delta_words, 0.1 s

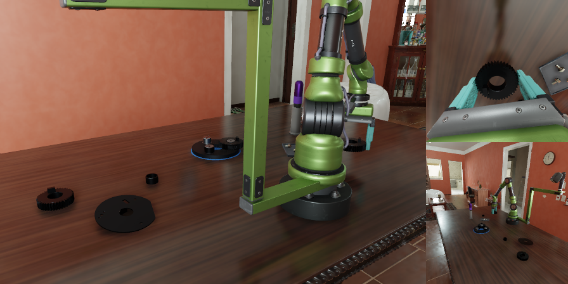R 421 347 981, 2 100 0, -92 1 40, 83. Camera 1175, 0 33 94, 100 0 0

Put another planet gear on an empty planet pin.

R left 48 up 7 away 9 ccw 13 tipright 1 close 10
